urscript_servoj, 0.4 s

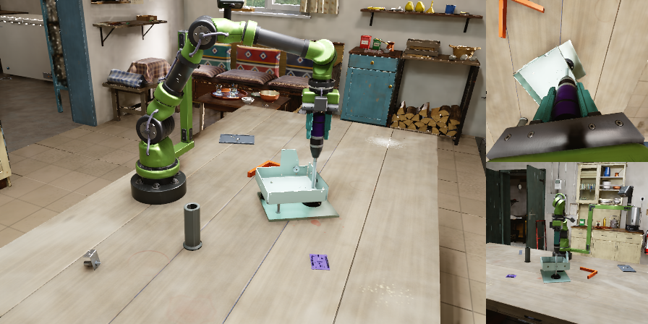R joints -7 24 15 79 -33 90 69, 446 139 991, 4 1 -100, 96 28 4, 37. Camera 668 -895 1361, -36 84 -41, 91 41 4
servoj([-0.1178, 0.4243, 0.2560, 1.3736, -0.5692, 1.5775, 1.2073])
rq_move(153)

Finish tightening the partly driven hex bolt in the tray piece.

servoj([-0.1422, 0.4671, 0.2474, 1.3053, -0.6181, 1.6544, 1.1889])
rq_move(255)
